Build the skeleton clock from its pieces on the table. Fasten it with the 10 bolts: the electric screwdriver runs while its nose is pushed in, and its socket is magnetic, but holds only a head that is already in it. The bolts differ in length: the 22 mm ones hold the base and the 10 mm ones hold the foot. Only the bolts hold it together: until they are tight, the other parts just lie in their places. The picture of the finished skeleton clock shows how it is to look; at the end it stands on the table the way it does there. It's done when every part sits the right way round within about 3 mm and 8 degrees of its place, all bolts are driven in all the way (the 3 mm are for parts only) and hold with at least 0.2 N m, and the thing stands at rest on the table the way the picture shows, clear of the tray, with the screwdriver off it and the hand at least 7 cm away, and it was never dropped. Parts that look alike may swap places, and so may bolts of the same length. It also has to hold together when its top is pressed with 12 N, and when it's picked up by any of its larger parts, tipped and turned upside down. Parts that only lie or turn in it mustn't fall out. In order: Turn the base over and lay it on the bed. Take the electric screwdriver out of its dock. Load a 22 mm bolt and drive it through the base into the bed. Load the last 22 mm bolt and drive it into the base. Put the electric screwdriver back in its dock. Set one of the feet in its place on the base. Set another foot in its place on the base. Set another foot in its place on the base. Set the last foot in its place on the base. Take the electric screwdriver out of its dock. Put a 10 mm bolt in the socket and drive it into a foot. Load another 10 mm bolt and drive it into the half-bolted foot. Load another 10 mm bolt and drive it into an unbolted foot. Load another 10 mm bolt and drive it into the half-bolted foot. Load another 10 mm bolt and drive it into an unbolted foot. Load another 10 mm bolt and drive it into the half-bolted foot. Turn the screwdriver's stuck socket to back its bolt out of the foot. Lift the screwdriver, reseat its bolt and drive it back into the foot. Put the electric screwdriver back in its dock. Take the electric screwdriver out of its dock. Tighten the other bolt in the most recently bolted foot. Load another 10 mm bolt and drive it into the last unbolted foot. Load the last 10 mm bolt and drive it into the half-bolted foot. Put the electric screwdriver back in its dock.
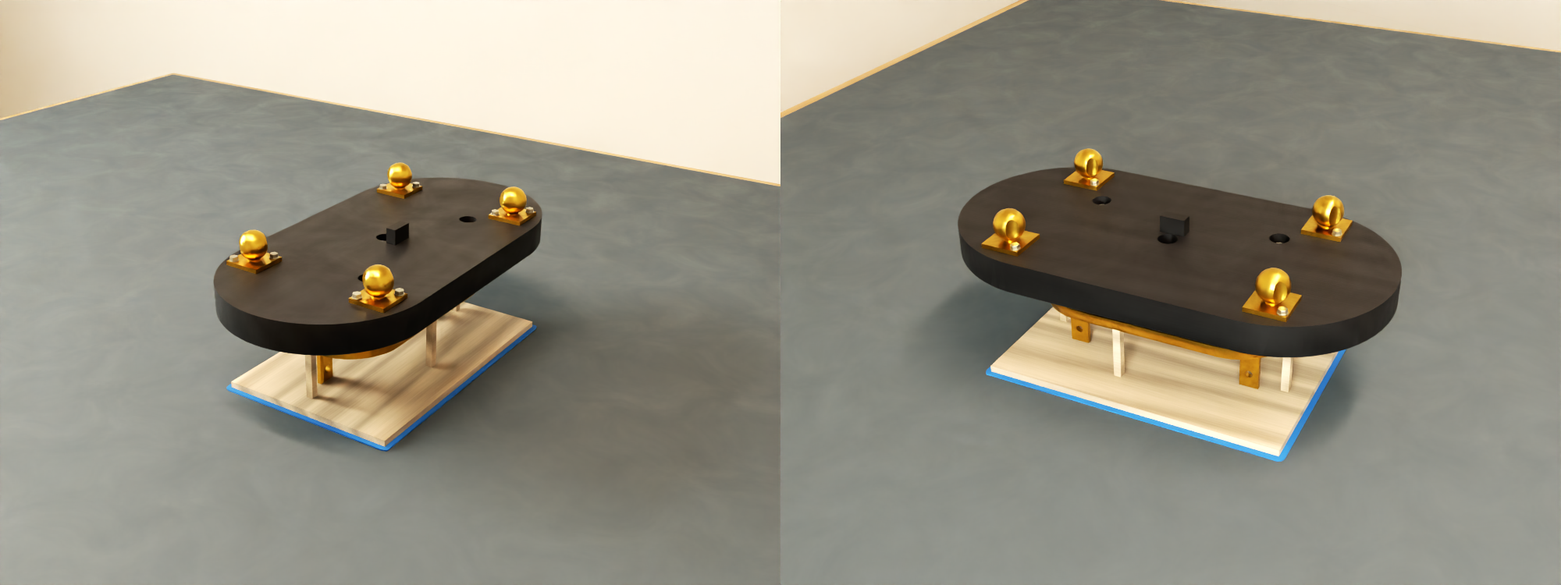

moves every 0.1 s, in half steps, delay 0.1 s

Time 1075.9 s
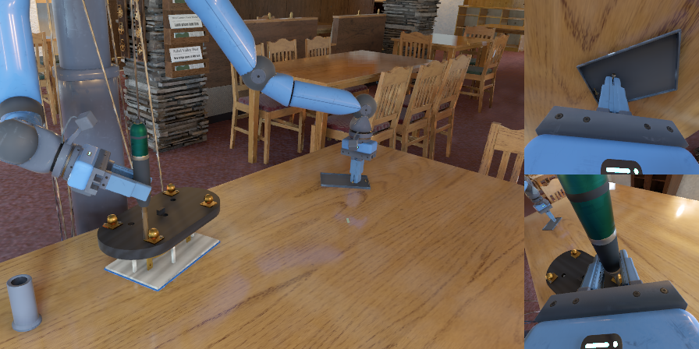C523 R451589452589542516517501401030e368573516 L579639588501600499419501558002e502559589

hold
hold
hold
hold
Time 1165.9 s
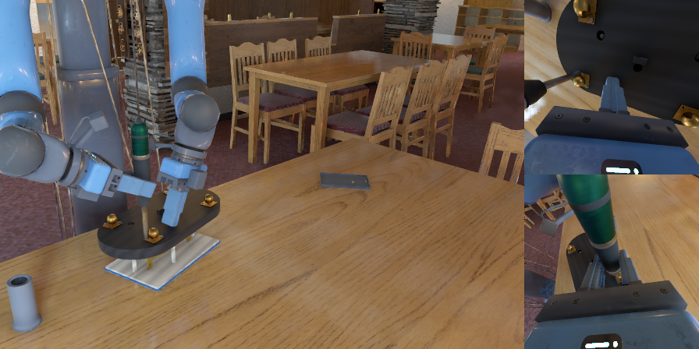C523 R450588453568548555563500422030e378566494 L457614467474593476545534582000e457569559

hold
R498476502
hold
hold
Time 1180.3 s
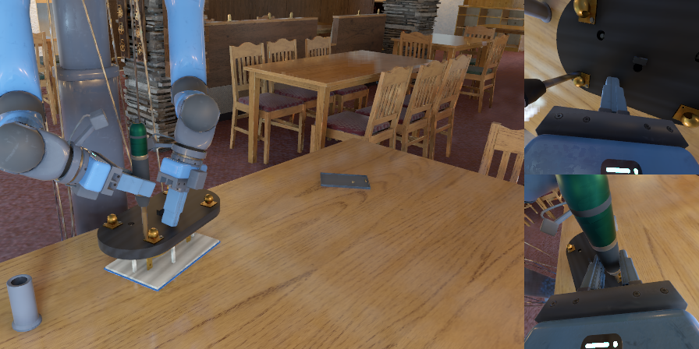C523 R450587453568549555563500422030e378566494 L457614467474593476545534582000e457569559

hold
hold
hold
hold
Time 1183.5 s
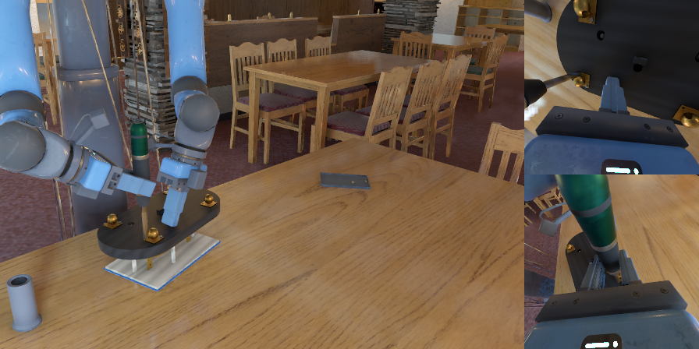C523 R450587454568550554562500421030e378566494 L457614467474593475545535582000e457569559

L501540504
hold
hold
hold
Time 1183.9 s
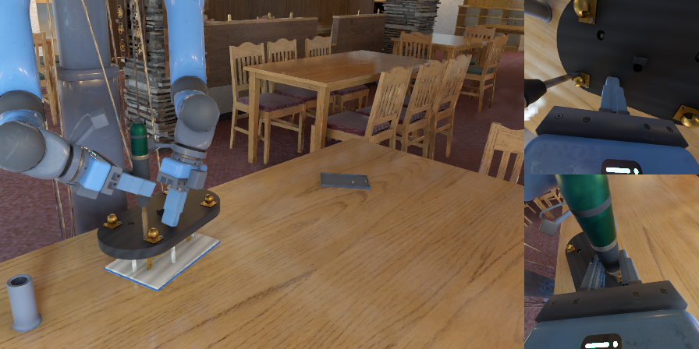C523 R450587454568550553562500421030e378566494 L457614467474593475545535582000e457569559

hold
hold
hold
hold
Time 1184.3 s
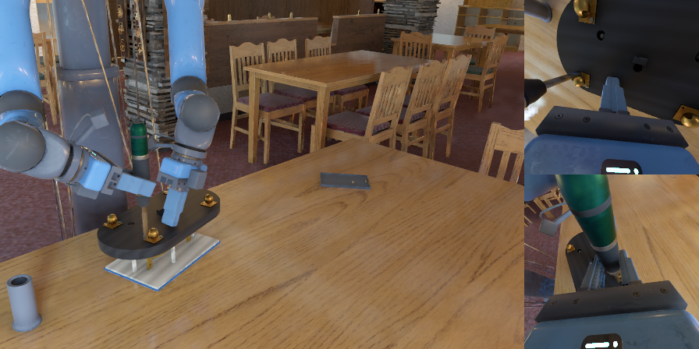C523 R450587454568550553562500421030e378566494 L457614467474593475545535582000e457569559

hold
hold
hold
hold
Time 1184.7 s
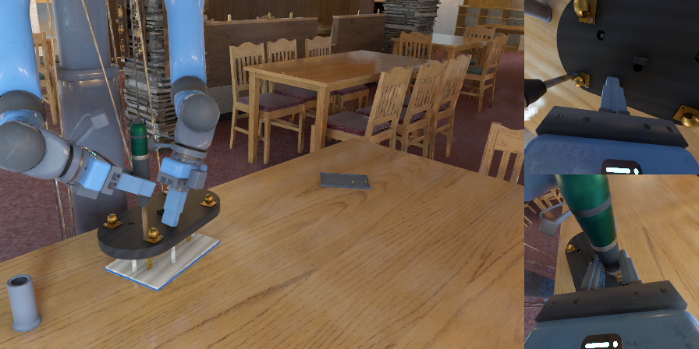C523 R450587454568550553562500421030e378566494 L457614467474593475545535582000e457569559

R498498500502500500500
hold
hold
R500500502500498502500
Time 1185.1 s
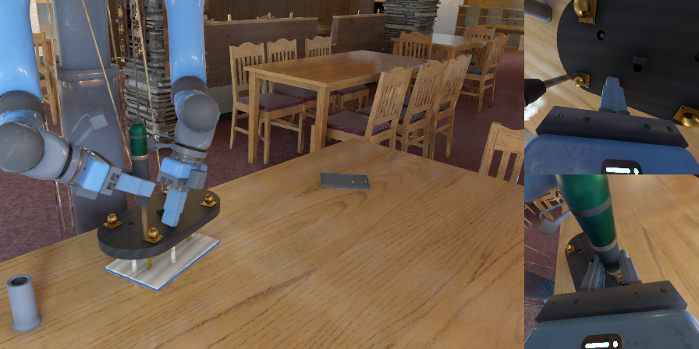C523 R450587453569549553561500421030e377567494 L457614467474593475545535582000e457569559

hold
hold
hold
hold
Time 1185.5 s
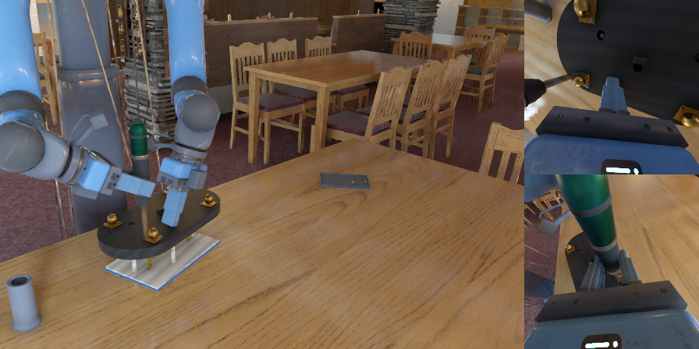C523 R450587453569549553561500421030e377567494 L457614467474593475545535582000e457569559

hold
hold
hold
hold
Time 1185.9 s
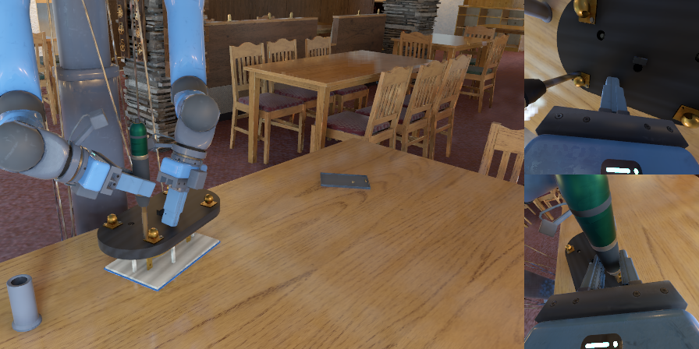C523 R450587453569549553561500421030e377567494 L457614467474593475545535582000e457569559

hold
hold
hold
hold
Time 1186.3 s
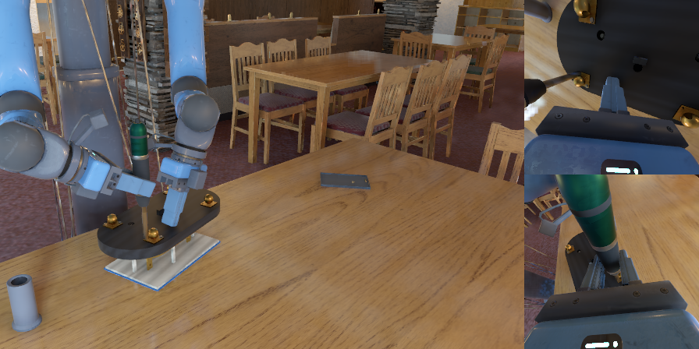C523 R450587453569549553561500421030e377567494 L457614467474593475545535582000e457569559

hold
hold
hold
hold
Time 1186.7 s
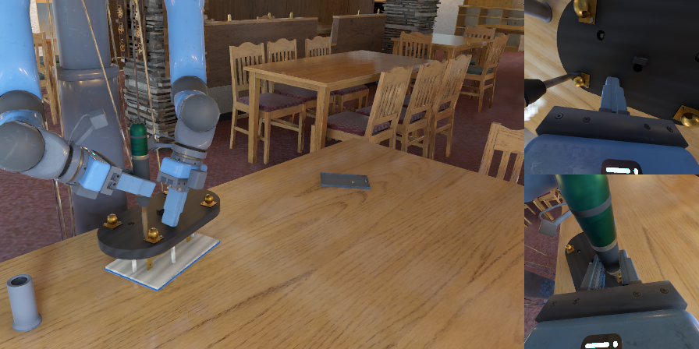C523 R450587453569549553561500421030e377567494 L457614467474593475545535582000e457569559

hold
hold
hold
hold
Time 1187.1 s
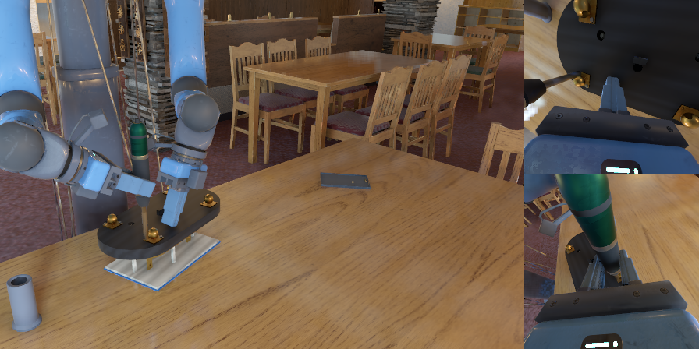C523 R450587453569549553561500421030e377567494 L457614467474593475545535582000e457569559

hold
hold
hold
hold
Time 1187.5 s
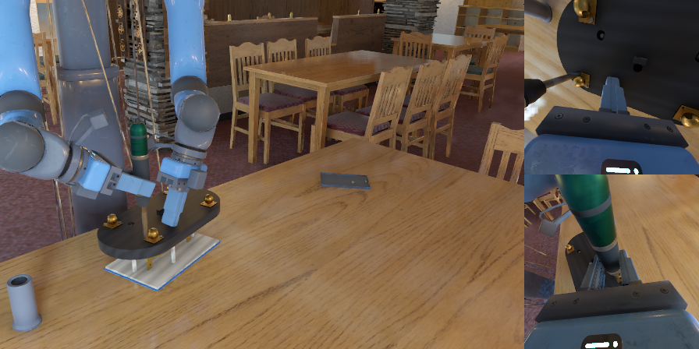C523 R450587453569549553561500421030e377567494 L457614467474593475545535582000e457569559

hold
hold
R500504502
R500510502
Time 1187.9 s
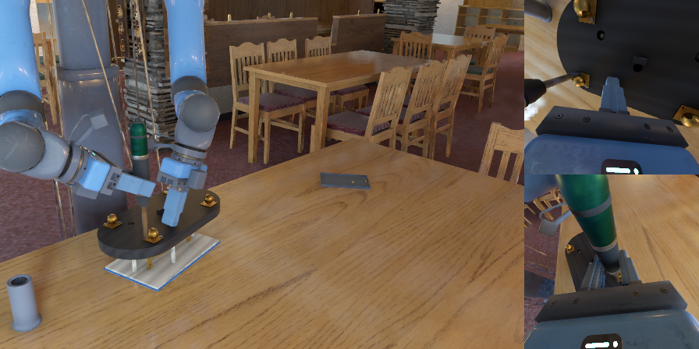C523 R450587453569549553561500421030e377567494 L457614467474593475545535582000e457569559

R500516502
R500520502
R500518502 L499542504
R500516502
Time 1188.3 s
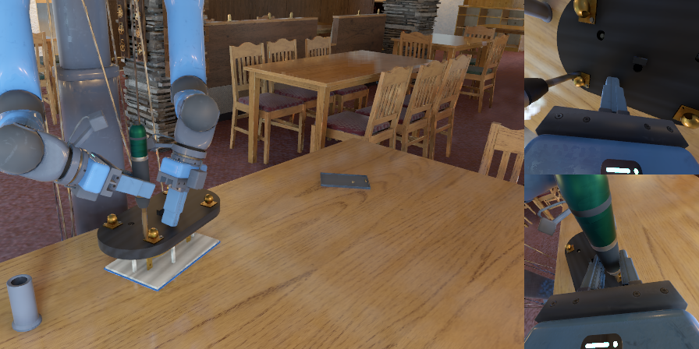C523 R450588453569549554562500421030e378566494 L457614467474593474545535582000e457568559

hold
R500518502
hold
hold
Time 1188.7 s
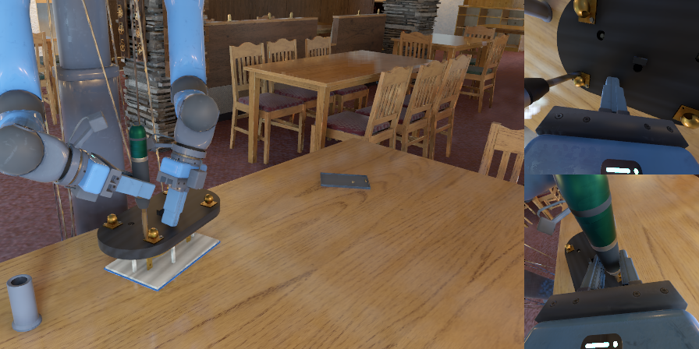C523 R450588453569549553561500421030e378566494 L457614467474593474545535582000e457569559

hold
hold
R501518504
hold
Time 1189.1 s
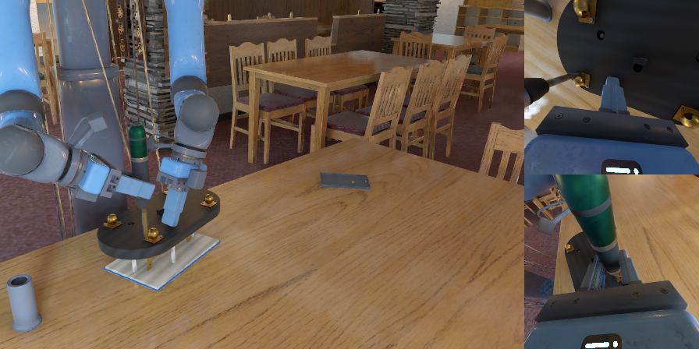C523 R450588453569549553561500421030e378566494 L457614467474593474546535582000e457569559

hold
R500520502
hold
hold
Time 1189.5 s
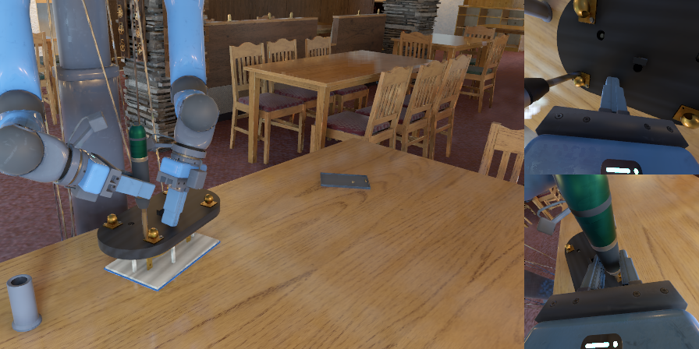C523 R450588453569549553561500421030e377566494 L457614467474593474546535582000e457569559

hold
hold
hold
hold
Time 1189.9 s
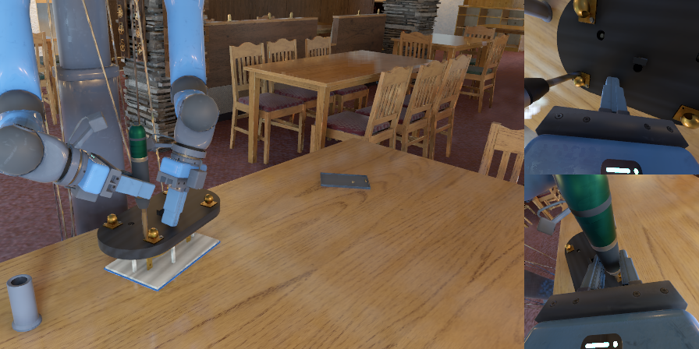C523 R450588453569549553561500421030e377566494 L457614467474593474546535582000e457569559

hold
hold
hold
hold
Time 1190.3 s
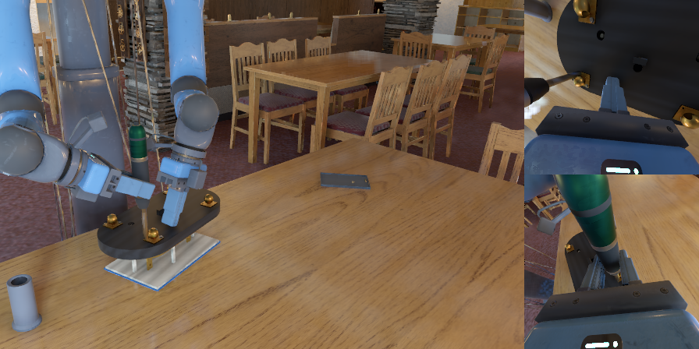C523 R450588453569549553561500421030e377566494 L457614467474593474546535582000e457569559

hold
hold
hold
hold
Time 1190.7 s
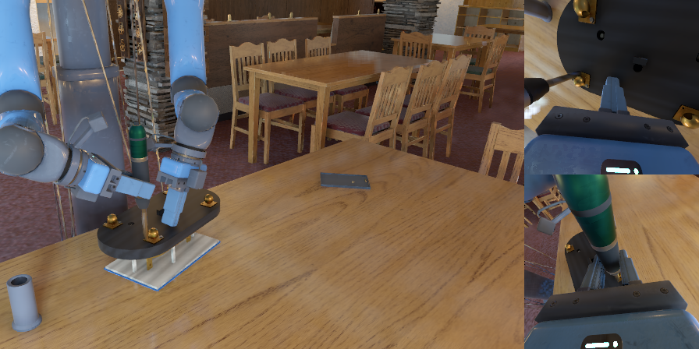C523 R450588453569549553561500421030e378566494 L457614467474593474545535582000e457569559

hold
hold
hold
hold
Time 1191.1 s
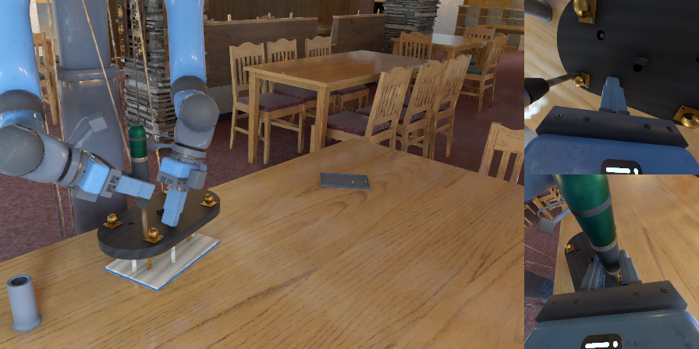C523 R450588453569549553561500421030e377566494 L457614467474593474545535582000e457569559

hold
hold
hold
hold
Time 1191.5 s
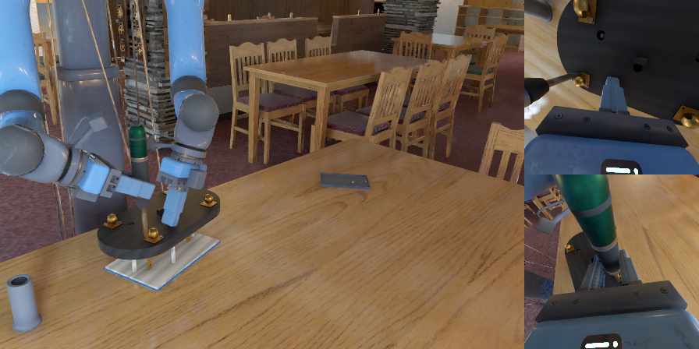C523 R450588453569549553561500421030e377566494 L457614467474593474545535582000e457569559

hold
hold
R500518502
R500514502
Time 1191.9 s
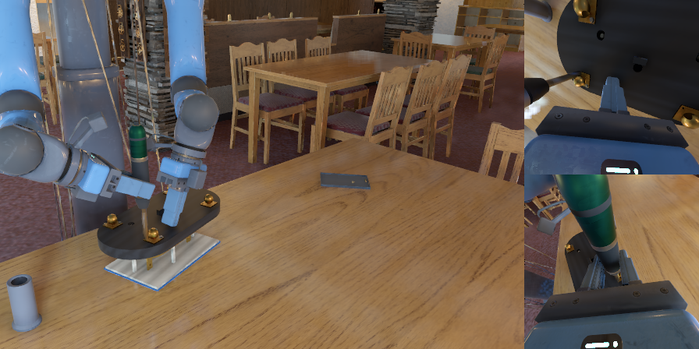C523 R450588453569549553561500421030e378566494 L457614467474593474545535582000e457569559

R500510502
R498508502
R498506502
R498504502
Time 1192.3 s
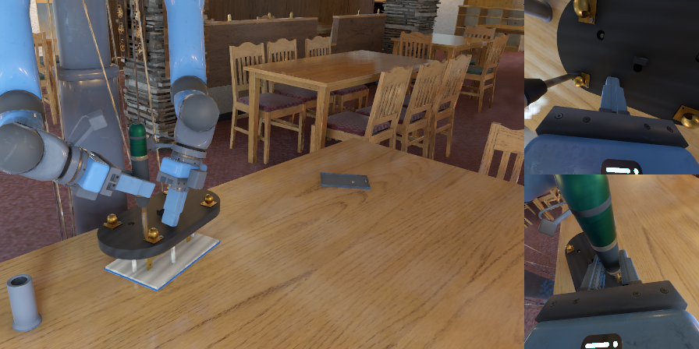C523 R450588453569549553561500421030e377566494 L457614467474593474545535582000e457569559

R498504502
hold
hold
hold
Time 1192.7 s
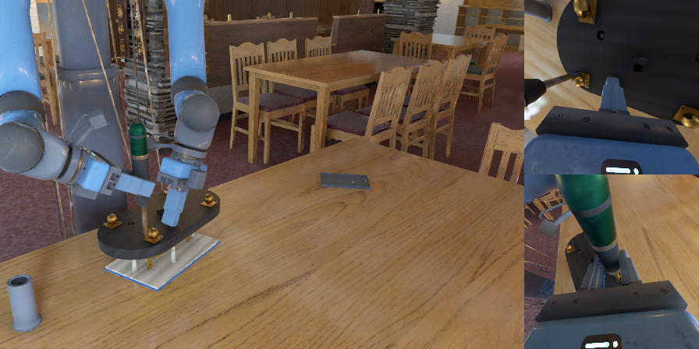C523 R450587453569549553561500421030e377567494 L457614467474593475545535582000e457569559

hold
hold
hold
hold
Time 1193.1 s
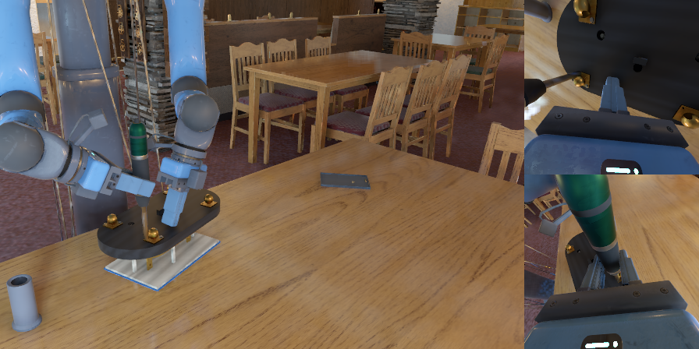C523 R450587453569549553561500421030e377567494 L457614467474593475545535582000e457569559

hold
hold
hold
hold
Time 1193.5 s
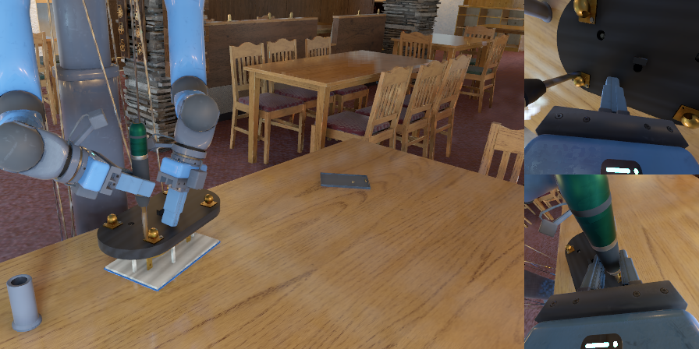C523 R450587453569549553561500421030e377567494 L457614467474593475545535582000e457569559

hold
hold
hold
hold
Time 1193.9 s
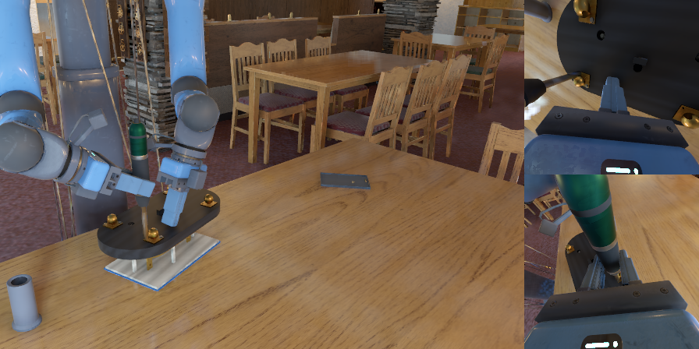C523 R450587453569549553561500421030e377567494 L457614467474593475545535582000e457569559

hold
hold
hold
hold
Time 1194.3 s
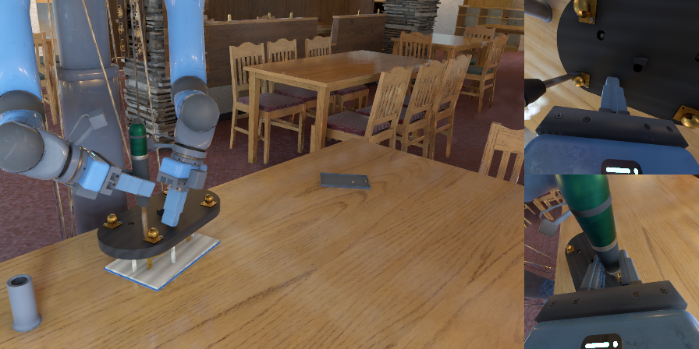C523 R450587453569549553561500421030e377567494 L457614467474593475545535582000e457569559

hold
hold
hold
hold
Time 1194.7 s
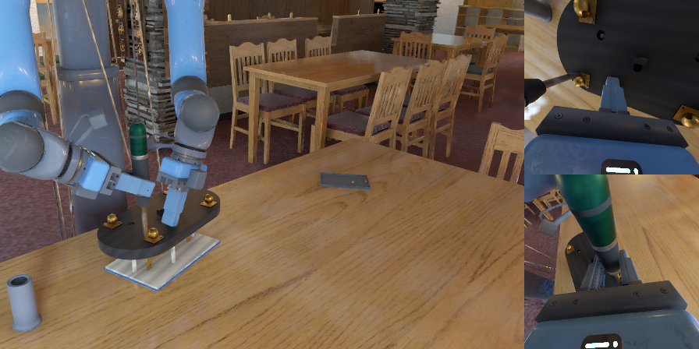C523 R450587453569549553561500421030e377567494 L457614467474593475545535582000e457569559

hold
hold
hold
hold
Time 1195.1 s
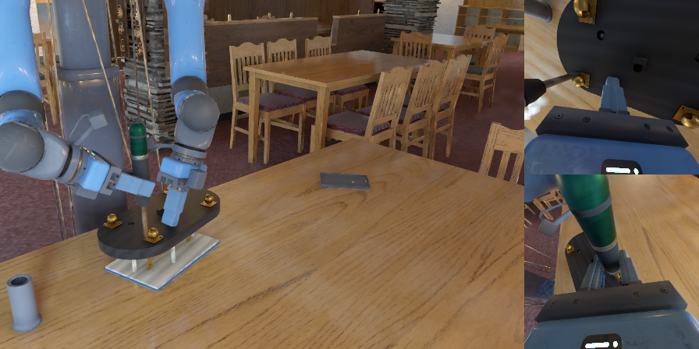C523 R450587453569549553561500421030e377567494 L457614467474593475545535582000e457569559

hold
hold
hold
hold
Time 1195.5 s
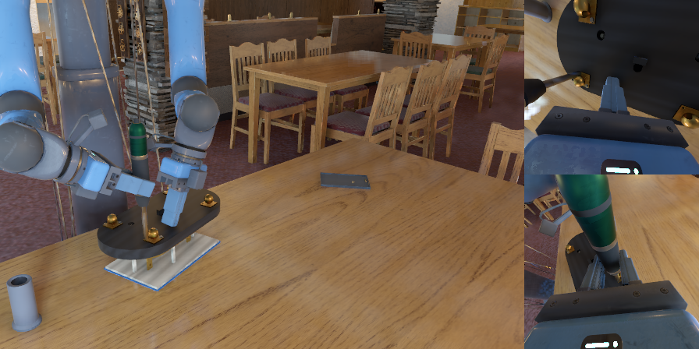C523 R450587453569549553561500421030e377567494 L457614467474593475545535582000e457569559

hold
hold
hold
hold
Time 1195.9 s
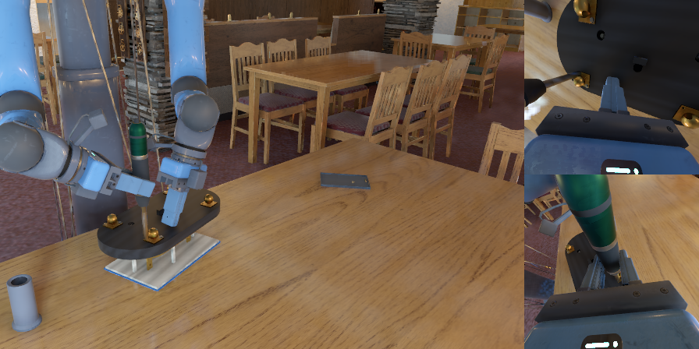C523 R450587453569549553561500421030e377567494 L457614467474593475545535582000e457569559

hold
hold
hold
hold
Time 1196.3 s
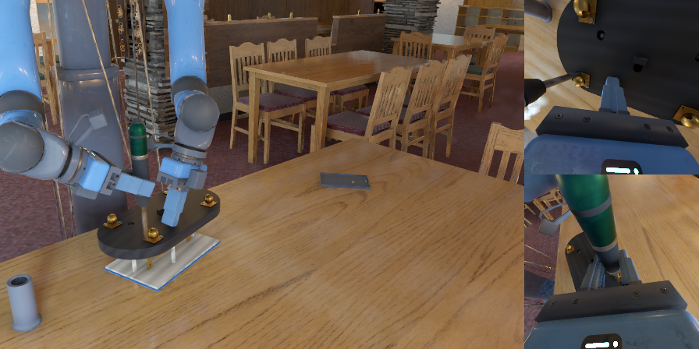C523 R450587453569549553561500421030e377567494 L457614467474593475545535582000e457569559

hold
hold
hold
hold
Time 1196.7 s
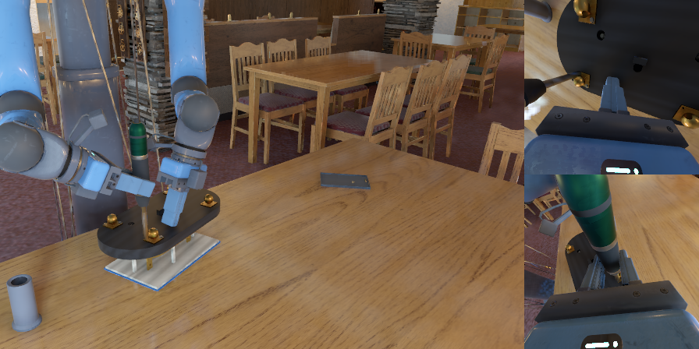C523 R450587453569549553561500421030e377567494 L457614467474593475545535582000e457569559

hold
hold
hold
hold
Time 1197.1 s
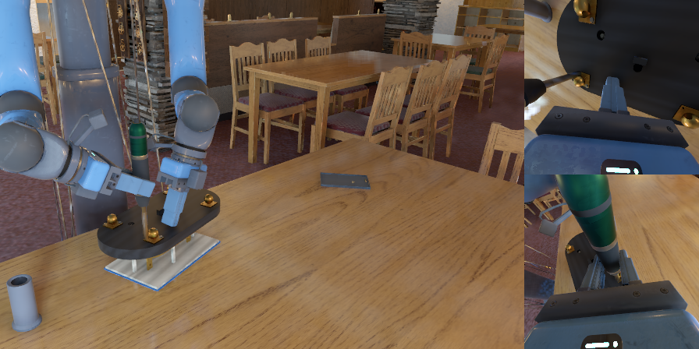C523 R450587453569549553561500421030e377567494 L457614467474593475545535582000e457569559

hold
hold
hold
hold
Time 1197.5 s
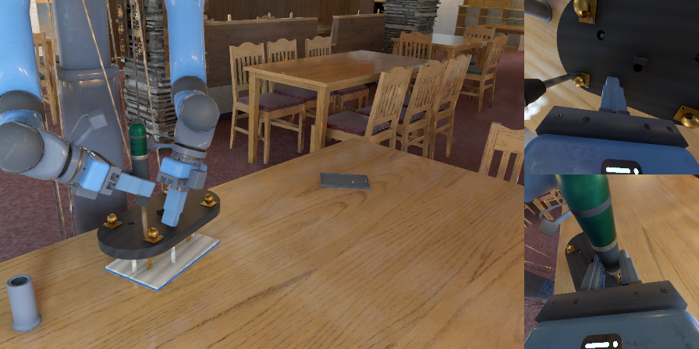C523 R450587453569549553561500421030e377567494 L457614467474593475545535582000e457569559

hold
hold
hold
hold
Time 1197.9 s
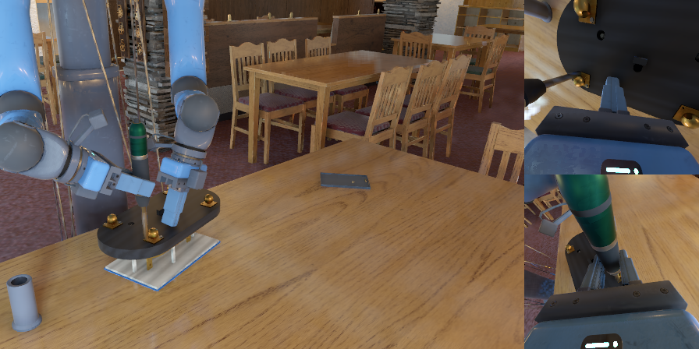C523 R450587453569549553561500421030e377567494 L457614467474593475545535582000e457569559

hold
hold
hold
hold
